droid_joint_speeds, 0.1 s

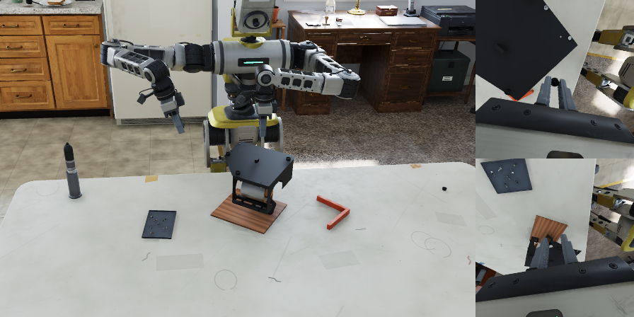R joints 129 76 -121 112 -63 82 -55, 378 -294 295, 1 34 -94, -100 4 0, 24. L joints 88 15 -82 110 -89 99 0, 337 -5 244, 0 1 -100, -100 9 0, 15. Torso joints 428. Base. Camera 1886 -377 1037, -85 16 -49, 17 99 3

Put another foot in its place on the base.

[-0.04, 0.03, -0.02, 0.02, -0.01, -0.05, -0.02, 0.78, 0.06, -0.62, -0.14, -0.52, -0.07, -0.12, -0.45, 1.00, 0.024, 0.000, 0.000, 0.00]
